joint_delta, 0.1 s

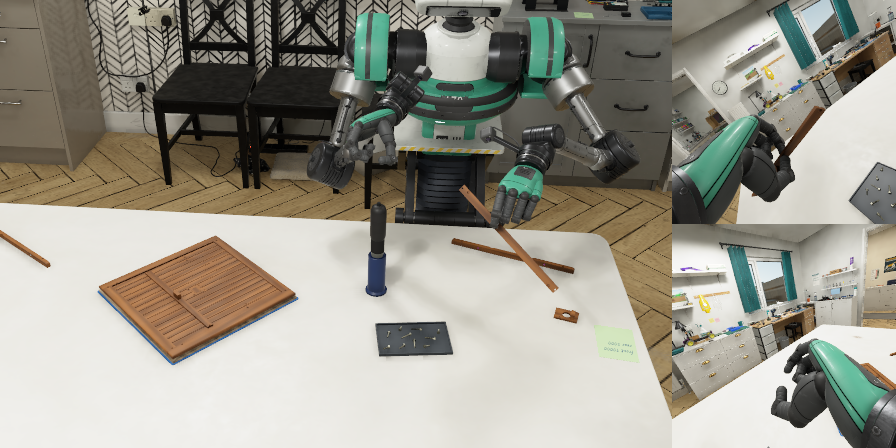R joints 44 16 -27 126 -24 -100 90, 570 -173 352, 80 16 -58, 38 -88 29, 11, tips 17 28 106, 18 65 108, 7 43 74, -10 40 66, -21 39 59. L joints 58 31 -40 102 31 -57 33, 645 60 265, 42 -27 -86, -84 25 -49, 0, tips 19 -38 106, 20 -52 108, 7 -45 63, -10 -43 56, -22 -42 51. Torso joints 231. Base. Camera 1850 -124 1027, -84 -8 -53, -9 100 0

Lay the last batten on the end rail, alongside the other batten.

R473485463513425517596501t500500500i500500500m500500500r500500500l500500499 L514456521494532471549500t502492496i501507495m500500501r499501501l500500500
